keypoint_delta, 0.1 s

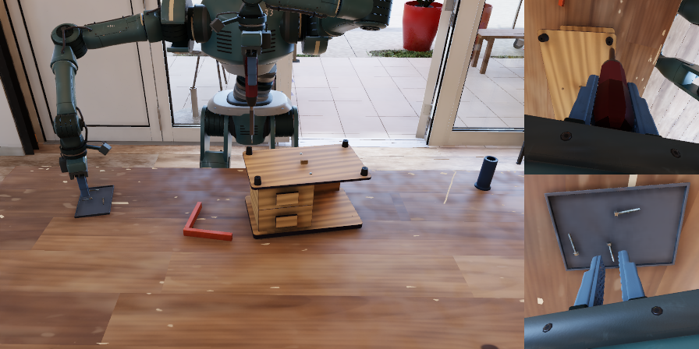R -521 715 1066, 0 100 0, 35 0 -94, 18. L -24 371 1065, 0 100 0, 2 0 100, 31. Base. Camera 753, 0 53 85, 100 0 0

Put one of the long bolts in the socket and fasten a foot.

R500500500 L499499499499500469501500531 B500500500
